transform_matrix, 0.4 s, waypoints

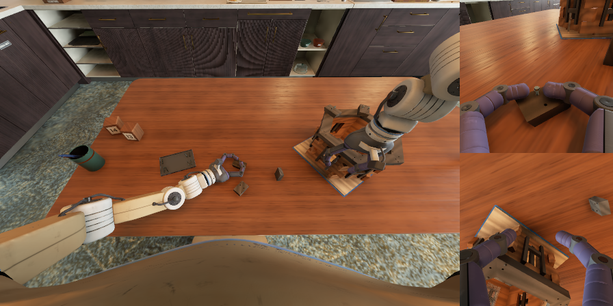R 329 -340 172, 0 0 -100, 38 92 0, 48, tips 0 -33 146, 0 32 147. L 444 -47 24, 58 -79 -17, -81 -59 0, 15, tips 0 16 130, 0 -16 130. Base. Head 0 55. Camera 94 -1 581, 57 0 -82, 0 -100 0
right matrix: -0.925 0.381 -0.003 0.329 0.381 0.925 0.005 -0.340 0.005 0.003 -1.000 0.172; gripper: 0.048; thumb: 0.000 -0.033 0.146; index: 0.000 0.032 0.147
left matrix: 0.102 -0.805 0.584 0.444 -0.141 -0.593 -0.793 -0.047 0.985 -0.001 -0.175 0.024; gripper: 0.015; thumb: 0.000 0.016 0.130; index: 0.000 -0.016 0.130
base: 0.000 0.000 0.000
head: 0.000 0.961

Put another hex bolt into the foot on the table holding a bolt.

right matrix: -0.921 0.390 -0.005 0.330 0.390 0.921 0.009 -0.340 0.008 0.006 -1.000 0.171; gripper: 0.049
left matrix: 0.102 -0.805 0.584 0.434 -0.142 -0.593 -0.793 -0.032 0.985 -0.002 -0.175 0.044
head: 0.001 0.961
